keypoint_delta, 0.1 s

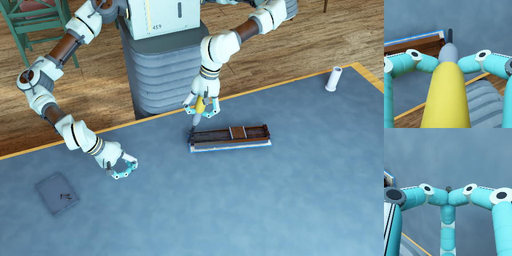R -207 931 674, 60 80 6, -79 58 20, 0, tips 0 -7 133, 6 5 133, -8 5 131. L 21 776 792, -20 97 -10, -87 -22 -45, 25, tips 0 21 132, 18 -9 132, -16 -11 132. Base. Camera 986, 0 73 68, 100 0 0

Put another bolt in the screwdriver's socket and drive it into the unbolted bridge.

R529506511509489510518487494t500505497i498494497m501500499 L550517478456475501428483478t501486491i482516484m514507490 B500500500
